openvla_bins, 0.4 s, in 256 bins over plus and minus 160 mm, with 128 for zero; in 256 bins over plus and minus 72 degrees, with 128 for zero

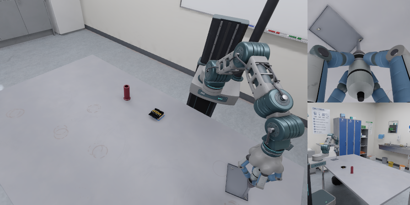R 387 284 652, 3 81 59, -40 55 -73, 27, tips 0 -23 154, 24 0 155, 0 23 155, -23 0 154. Base. Camera 785, 7 -74 -67

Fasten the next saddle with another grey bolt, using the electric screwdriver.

102 117 154 109 140 112 19 128 128 128 128 129 128 128 127 127 128 129 128 128 128 128
